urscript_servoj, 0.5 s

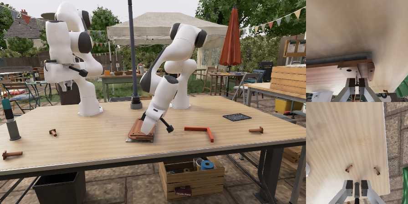R joints 24 -11 -20 140 -5 50 -66, 519 -329 271, 0 0 -100, 96 -28 0, 15. L joints 0 42 29 113 12 30 -102, 577 31 47, -16 -39 -91, 91 -41 1, 6. Camera 1301 -38 380, -96 13 -25, 14 99 -3
servoj([0.4184, -0.1938, -0.3476, 2.4454, -0.0843, 0.8768, -1.1567]) # right
rq_move(208) # right
servoj([-0.0023, 0.7297, 0.5133, 1.9715, 0.2069, 0.5246, -1.7770]) # left
rq_move(236) # left

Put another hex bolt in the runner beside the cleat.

servoj([-0.0006, 0.7364, 0.5114, 1.9704, 0.2052, 0.5184, -1.7783]) # left
rq_move(255) # left
